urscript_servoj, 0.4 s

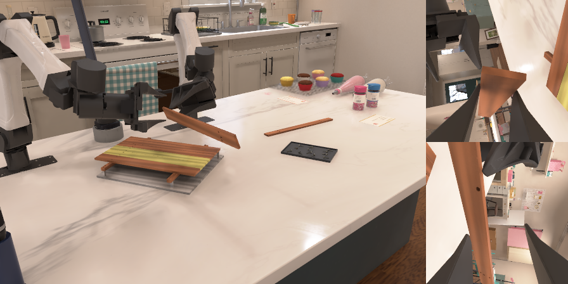R joints 19 11 117 -21 35 62, 413 -7 961, 26 95 -17, -18 22 96, 57. L joints 21 -14 147 -27 63 67, 365 58 925, 63 -74 -24, 6 36 -93, 34. Camera 1176 -420 1209, -75 55 -37, 60 80 -3
servoj([0.3322, 0.1906, 2.0389, -0.3608, 0.6182, 1.0881]) # right
rq_move(60) # right
servoj([0.3745, -0.2372, 2.5588, -0.4735, 1.0962, 1.1639]) # left
rq_move(138) # left

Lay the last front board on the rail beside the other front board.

servoj([0.5297, 0.1367, 1.8746, 0.2013, 0.6908, 0.4813]) # right
rq_move(61) # right
servoj([0.3329, -0.2525, 2.4134, 0.0196, 1.1975, 0.6439]) # left
rq_move(150) # left
